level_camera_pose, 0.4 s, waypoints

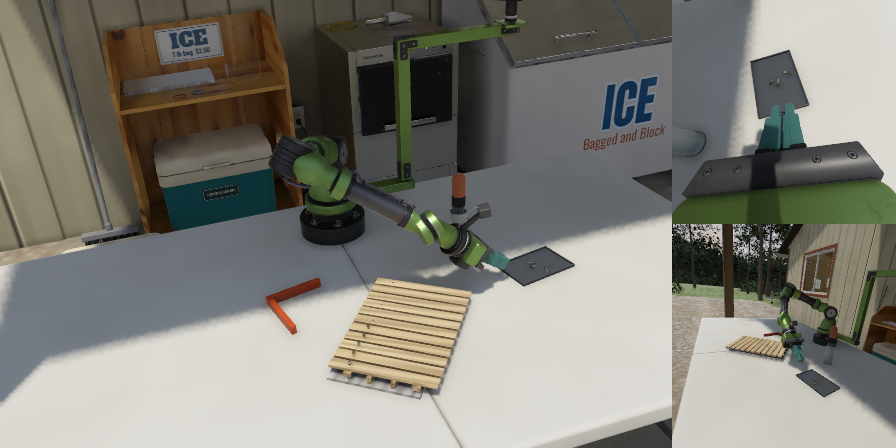R 297 807 1229, 75 60 28, 35 0 -94, 6. Camera 1622, -4 49 87, 100 8 0
R574702557575560528535500406006

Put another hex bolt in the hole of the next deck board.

R544696542555584504506501400000
